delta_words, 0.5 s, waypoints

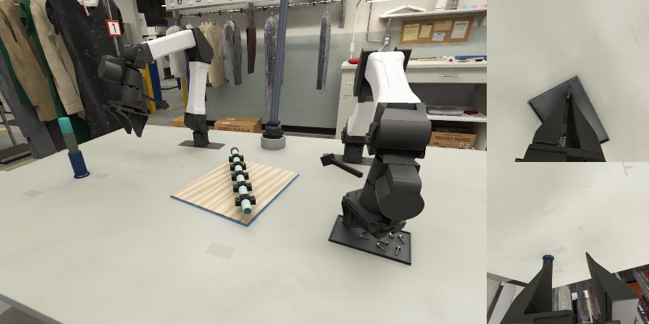R -383 255 858, -26 91 -32, 77 0 -63, 61. L 215 365 475, -7 98 18, 93 0 36, 8. Camera 381, -2 41 91, 100 4 0

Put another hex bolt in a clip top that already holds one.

R right 0 L left 2 up 13 away 1 cw 1 close 8
